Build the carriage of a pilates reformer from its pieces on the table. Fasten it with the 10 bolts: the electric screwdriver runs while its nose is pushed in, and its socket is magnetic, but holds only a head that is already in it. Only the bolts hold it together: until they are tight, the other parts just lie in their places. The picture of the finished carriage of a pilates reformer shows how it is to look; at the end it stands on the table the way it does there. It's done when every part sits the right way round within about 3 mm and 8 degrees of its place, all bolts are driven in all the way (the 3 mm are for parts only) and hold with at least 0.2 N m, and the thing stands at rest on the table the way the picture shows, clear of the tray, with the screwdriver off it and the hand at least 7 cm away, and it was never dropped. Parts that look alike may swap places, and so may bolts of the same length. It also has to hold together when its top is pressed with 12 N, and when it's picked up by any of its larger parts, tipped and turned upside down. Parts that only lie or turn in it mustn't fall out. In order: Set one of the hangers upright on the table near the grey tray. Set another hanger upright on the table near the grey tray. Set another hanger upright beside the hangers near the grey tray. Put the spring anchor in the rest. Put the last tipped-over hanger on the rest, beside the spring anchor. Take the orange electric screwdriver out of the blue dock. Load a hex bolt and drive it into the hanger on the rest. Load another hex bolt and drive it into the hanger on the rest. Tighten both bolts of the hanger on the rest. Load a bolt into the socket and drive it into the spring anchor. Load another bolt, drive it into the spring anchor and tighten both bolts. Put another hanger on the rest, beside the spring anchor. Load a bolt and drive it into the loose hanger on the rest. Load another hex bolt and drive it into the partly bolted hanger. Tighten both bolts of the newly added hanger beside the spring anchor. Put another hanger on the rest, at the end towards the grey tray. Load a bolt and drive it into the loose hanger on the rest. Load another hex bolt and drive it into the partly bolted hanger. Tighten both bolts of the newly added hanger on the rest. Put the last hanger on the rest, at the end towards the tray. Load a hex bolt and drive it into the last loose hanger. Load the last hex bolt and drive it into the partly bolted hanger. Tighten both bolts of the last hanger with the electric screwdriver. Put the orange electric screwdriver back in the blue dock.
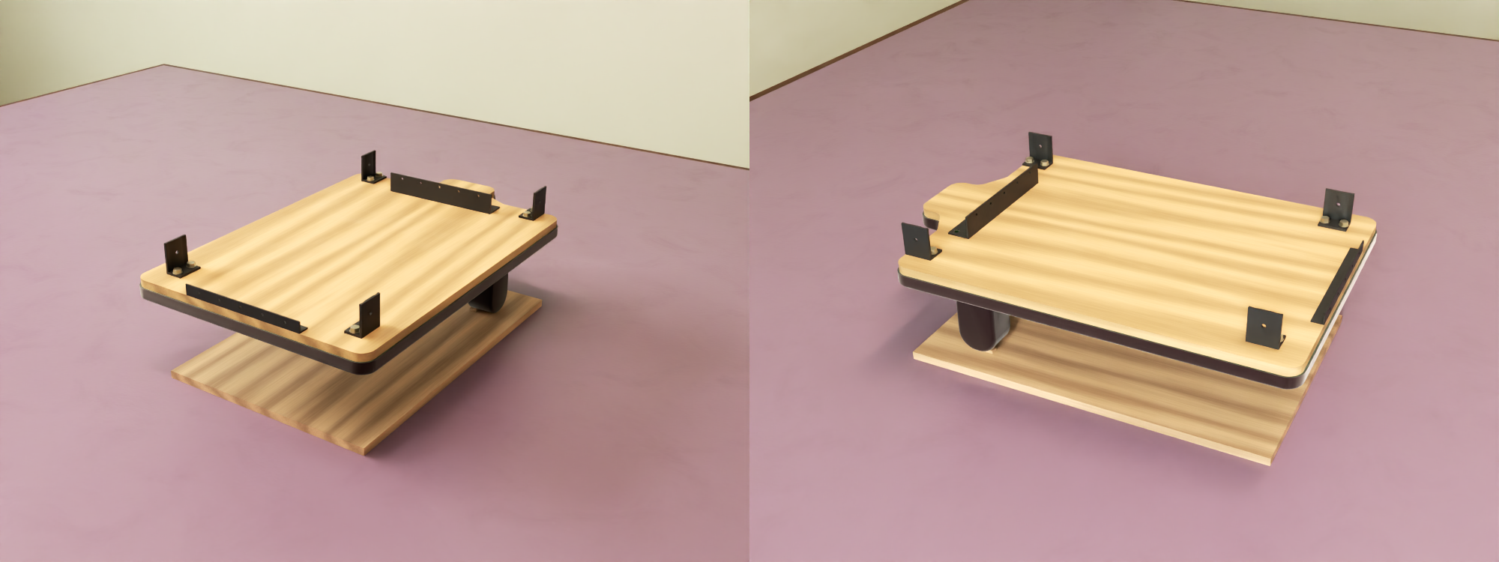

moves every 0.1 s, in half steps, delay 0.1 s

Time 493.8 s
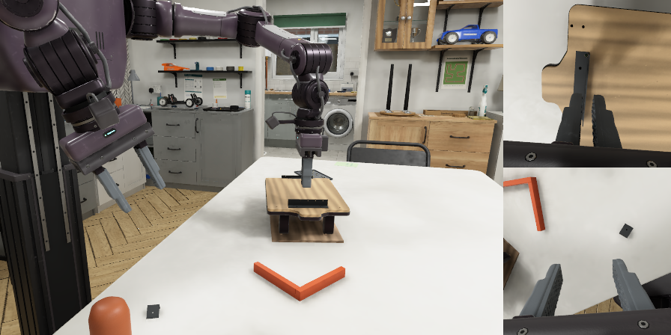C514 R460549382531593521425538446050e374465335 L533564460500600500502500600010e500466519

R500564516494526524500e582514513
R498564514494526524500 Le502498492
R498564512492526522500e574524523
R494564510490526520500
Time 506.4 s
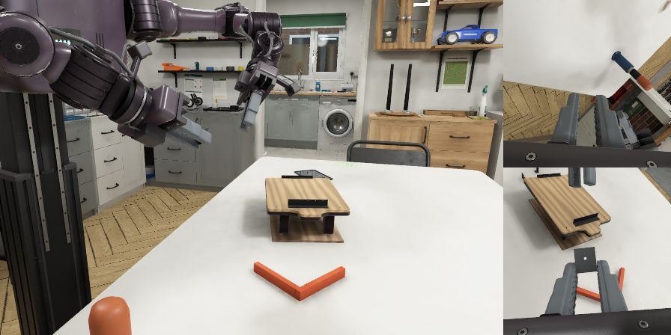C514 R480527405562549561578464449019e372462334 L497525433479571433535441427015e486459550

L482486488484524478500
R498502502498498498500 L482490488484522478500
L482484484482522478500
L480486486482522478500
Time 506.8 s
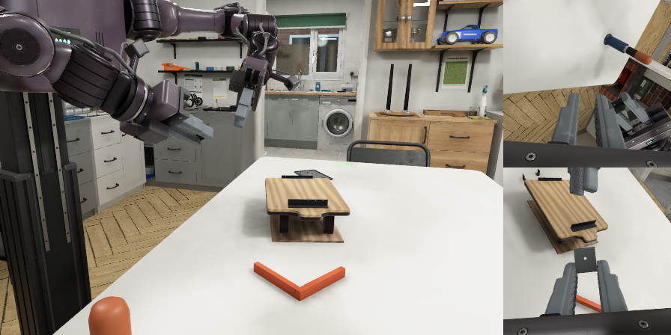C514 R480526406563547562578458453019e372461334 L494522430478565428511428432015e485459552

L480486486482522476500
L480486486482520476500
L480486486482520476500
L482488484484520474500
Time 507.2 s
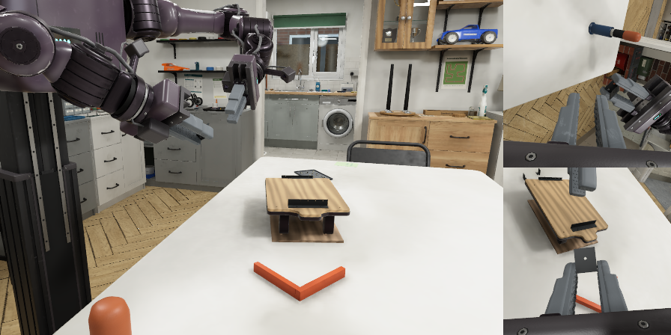C514 R480526406563547562578458453019e372461334 L489519427476558422484419444015e484460553

L482488482482520474500
L482490482482520476500
L482492484482518476500
L482494484482516476500
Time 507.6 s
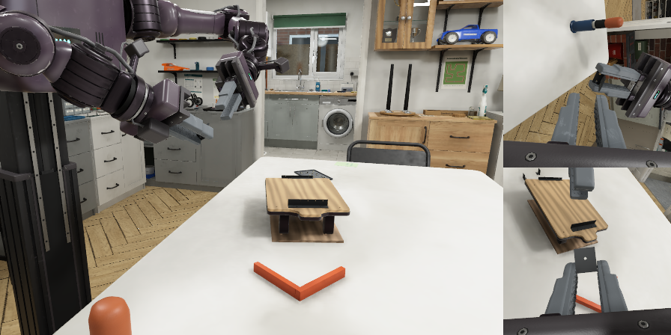C514 R480526406563547562578458453019e372461334 L486516423474552419460418460015e485461552

L486494486484514478500
L490496488488512482500
L492498492492508488500e508494490
L494498496496504492500
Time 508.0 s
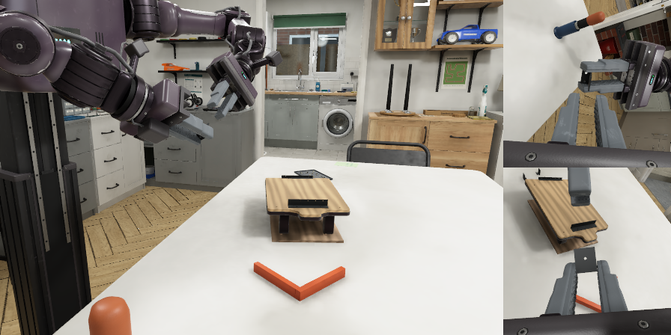C514 R480526406563547562578458453019e373461334 L483516420473547416445421474015e486461551

hold
hold
hold
hold
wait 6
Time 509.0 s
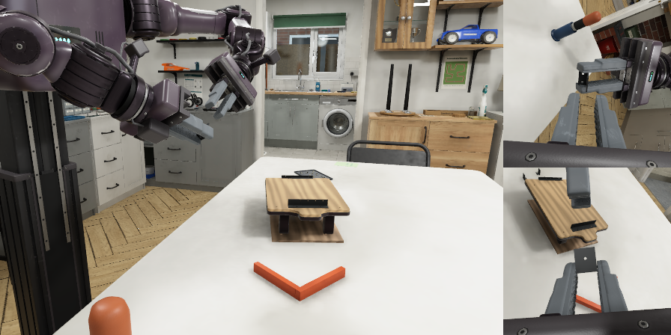C514 R480526406563547562578458453019e373461334 L483516419473547416442422475015e486461550

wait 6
L498500500
L498500498
L498500496
L498502496
L496502496
L496500496
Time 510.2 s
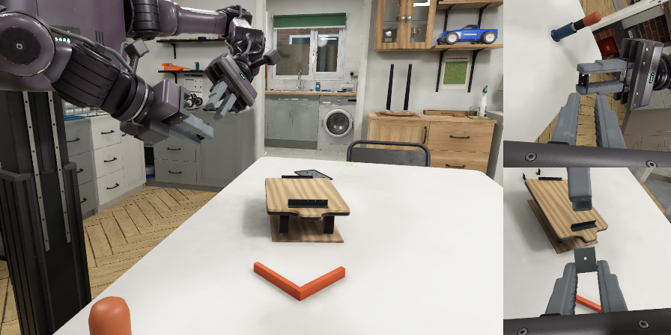C514 R480526406563547562578458453019e373461334 L483516418473547416442422475015e487461549

L496500496
L496502496
L496502496
L496500496
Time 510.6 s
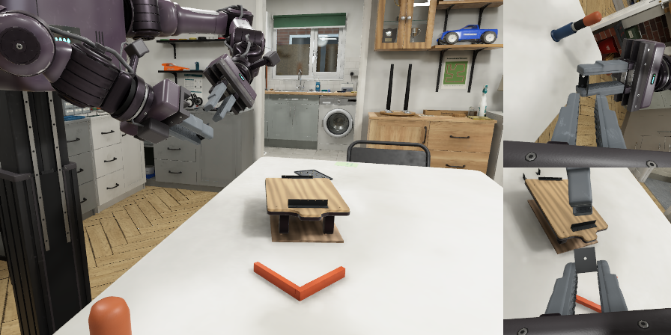C514 R480526406563547562578458453019e373461334 L482517417473547416442422475015e488461548

L496500494
L496502494
L496502496
L496502496
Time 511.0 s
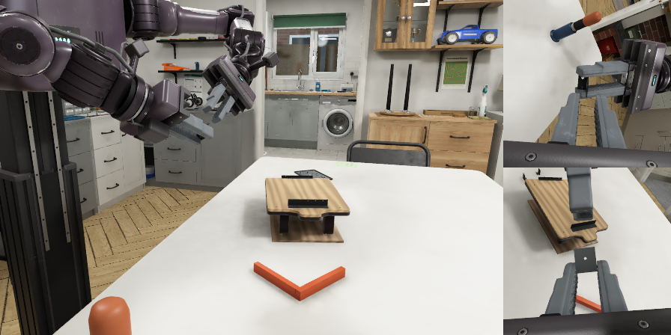C514 R480526406563547562578458453019e373461334 L482517416473547416442422475015e488461547

L496502496
L496502496
L496502496
L496502496498500500500
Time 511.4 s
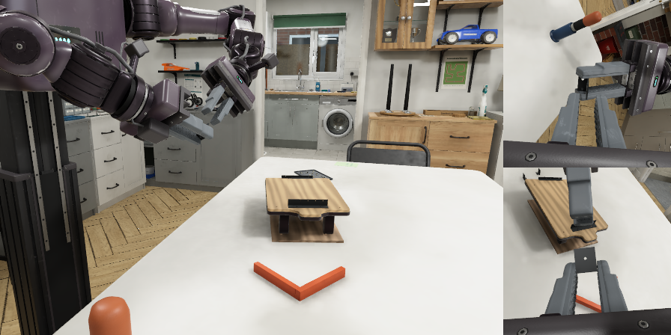C514 R480526406563547562578458453019e373461334 L481518415473547416442422475015e489461546

L496502496
R498498502 L496502496
L496500496
L496500496
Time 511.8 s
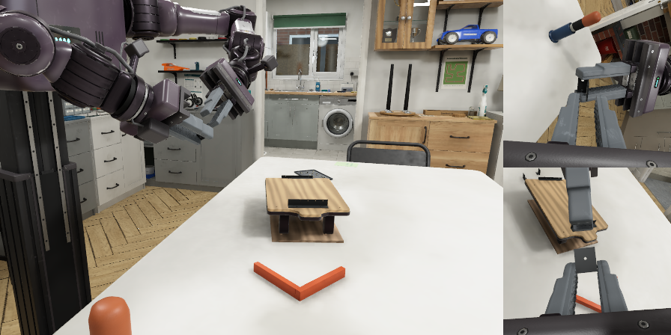C514 R480526406563547562578458453019e373461334 L481519414473546415443422476015e490462545

L498500496
L498502496
L496502496
L496502494500500498500
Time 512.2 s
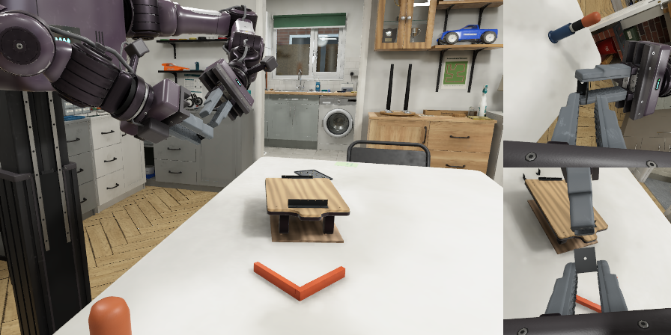C514 R480526406563547562578458453019e373461334 L481519413473546415442422476015e491462543

L496500494
L496500496
L496502496
L496502496
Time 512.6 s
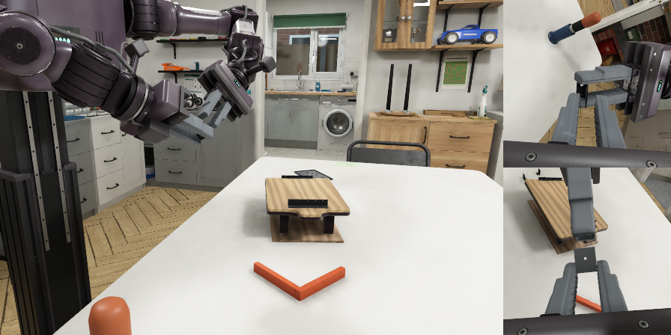C514 R480526406563547562578458453019e373461334 L481520411474546415442422476015e491462542

L498502496
L498500496
L496502496
L496502496
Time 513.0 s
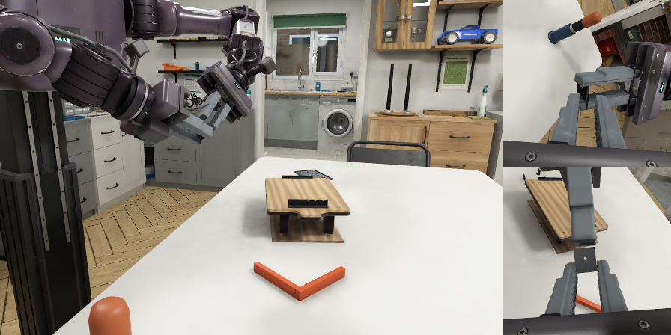C514 R480526406563547562578458453019e373461334 L480520410474546415442422476015e492462541

L496502496
L496502496
L496502496
L496502496
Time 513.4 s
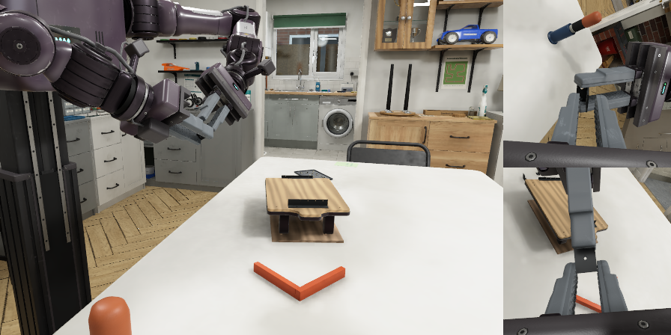C514 R480526406563547562578458453019e373461334 L480521409474546415442422476015e493463540

L496500496
L498500496
L498500498
hold
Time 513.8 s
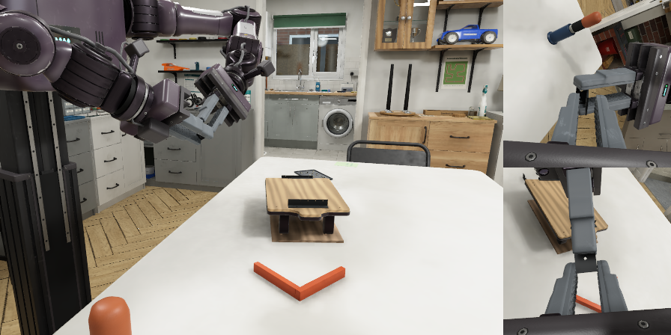C514 R480526406563547562578458453019e373461334 L480522408474546415442422476015e493463539

hold
L496498500500500500485
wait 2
L498500502
hold
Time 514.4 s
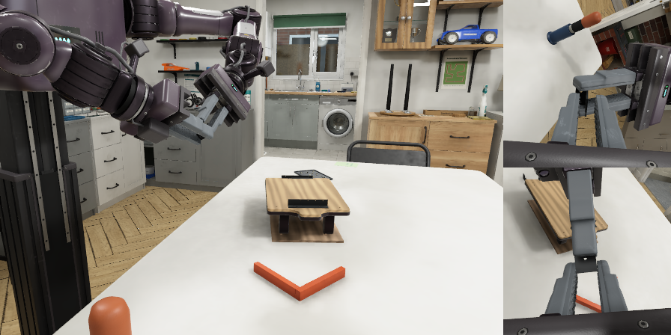C514 R480526406563547562578458453019e373461334 L479522408474546415442422476015e493463538

hold
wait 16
R498498500500502500515
R498498500500502500512
hold
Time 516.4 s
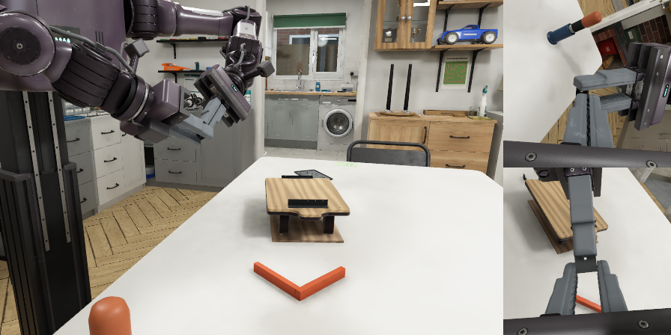C514 R480526406563547562578458453019e373461334 L479522408474546415442422476001e493463538

hold
hold
hold
R496498500
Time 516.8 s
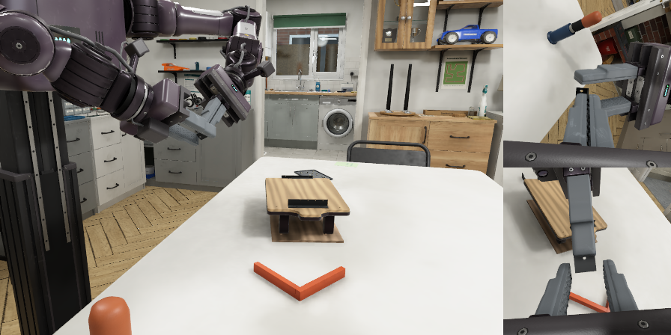C514 R480525406563547562577458452031e372461334 L479522408474546415442422476001e493463538

R494496498
R490494492
R484488486
R476482478
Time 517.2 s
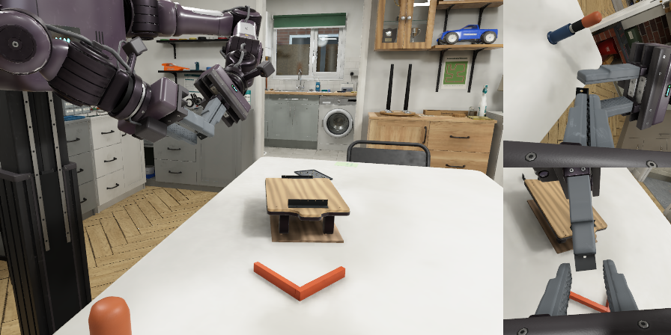C514 R479525405563547562577458452031e371460334 L479522408474546415442422476001e493463538

R465478471 L500498502
R457474461 L504500504502498502500
R451468451 L510504506506494508500
R449470443 L518508512512490512500
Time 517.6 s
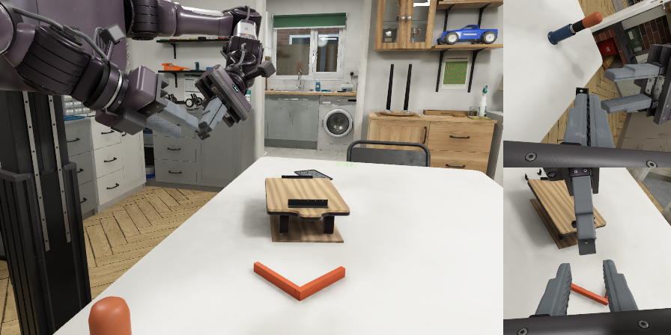C514 R471520396563547562577458452031e355459335 L480522408474547416443422474001e493463539

R449476435 L526512518516488516500
R451486433500498500500 L532514519518486518500
R455494435 L536514521520484520500
R461500443 L538516523522482522500e504486494
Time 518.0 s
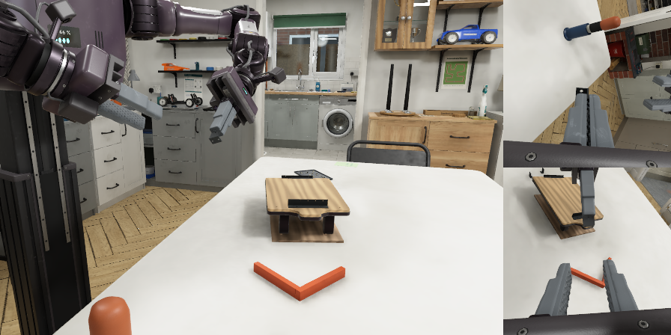C514 R462515384563547562577458452031e342461338 L486525411476553419455420461001e493462539

R467500455e474504510 L538516523522482520500
R477500468 L538516523522482520500
R488500484 L536518521522480520500
R496498494 L536514521520480518500
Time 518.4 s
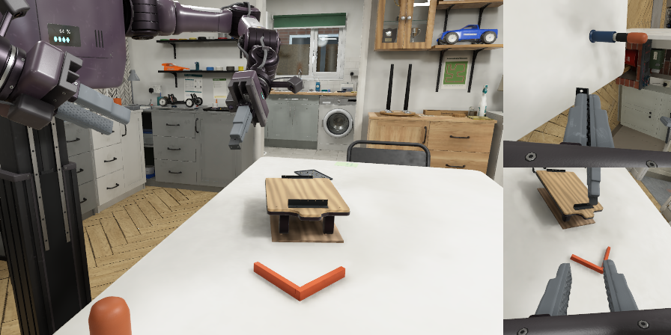C514 R454515373563547562578458453031e335463342 L495529416477564426477423441001e493460538

L536516523520480518500
L538518525520478518500
L536518523520476516500e508490484
Re504500498 L536518521520476516500
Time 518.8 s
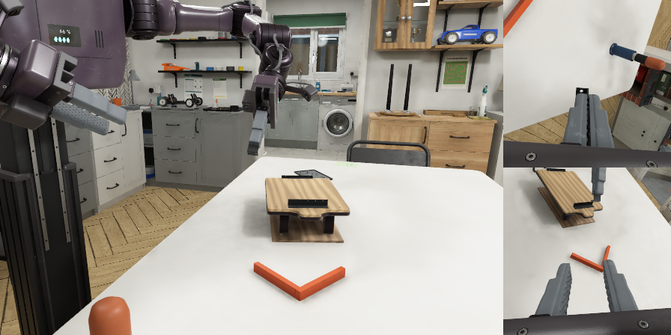C514 R454516372563547562578458453031e335461341 L504533421480572433498431427001e494459536

L538520521520478516500e508492478
Re500510500 L538520523520476514500
L540510521520476512500e510490478
L534518523520476514500
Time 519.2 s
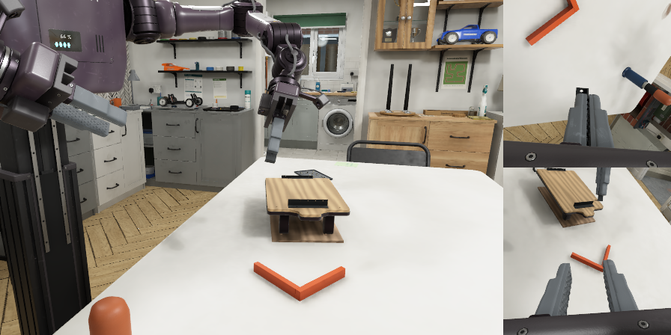C514 R454515372563547562578458453031e335463342 L513536425483579441519444419001e496457532

L532522523520474514500
L536516521518474512500
L534518523518474512500
L534520523518472510500
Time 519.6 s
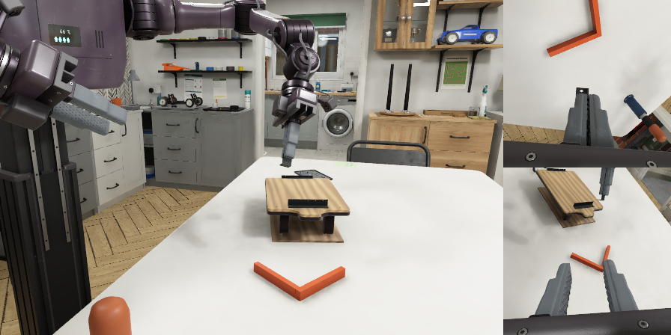C514 R454516372563547562578458453031e335463342 L521541430485585450540459418001e497458528

L536520523518472508500
L536520523518472508500
L534518523518472508500
L534518521518472508500
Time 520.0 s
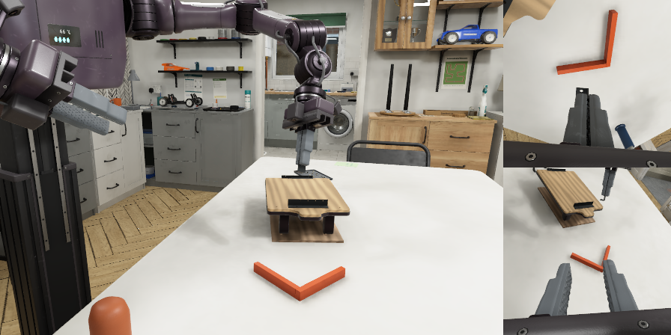C514 R454515372563547562578458453031e335463342 L528545434488590458558472423001e498458525

L534518521518470508500
L532520521518470506500
L532520521516470504500
L534520523516470504500
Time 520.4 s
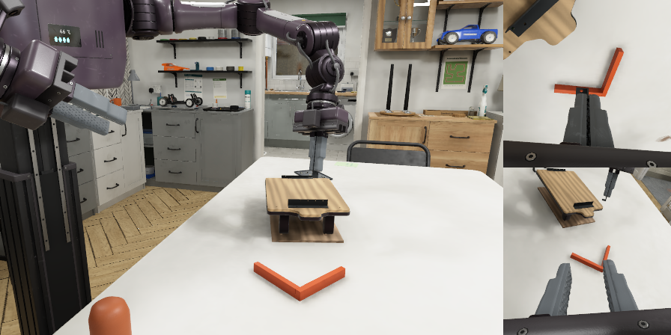C514 R454516372563547562578458453031e334463342 L537551439491595470577487437001e500460517

L534522525516470504500e505502456
Re504500498 L532524521516470504500
L532524521516470502500e503512454
L530526521516470500500
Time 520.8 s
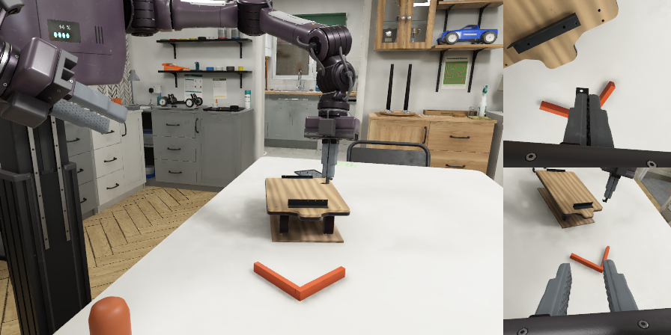C514 R454516372563547562578458453031e334463342 L545556444494598480590497456001e501462509

L532520517516470500500
L526530522516468500500
L526530518514468498500
L520532518514470498500
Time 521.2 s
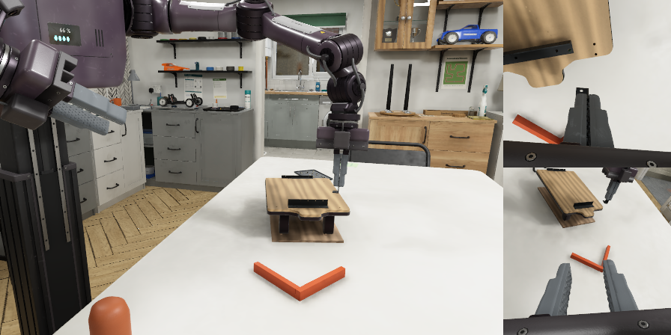C514 R454516372563547562578458453031e335462342 L552562448497600491598501478001e501465499

L516528514512474498500
L512522510510480498500
L506516508506486498500
L502508506504492498500
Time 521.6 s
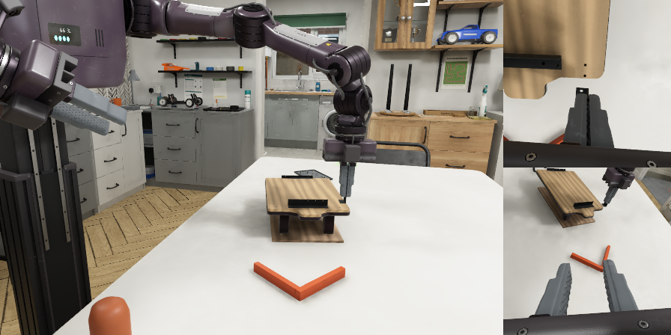C514 R454516372563547562578458453031e335462342 L556568450499600499600501496001e499470491

hold
hold
hold
hold
